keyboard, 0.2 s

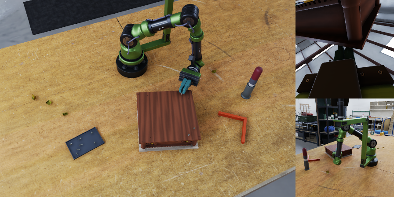R 171 988 758, -43 -14 -89, 90 -3 -43, 6. Camera 1097, 1 81 58, 100 -1 0

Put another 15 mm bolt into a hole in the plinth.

> f2 s1 x6
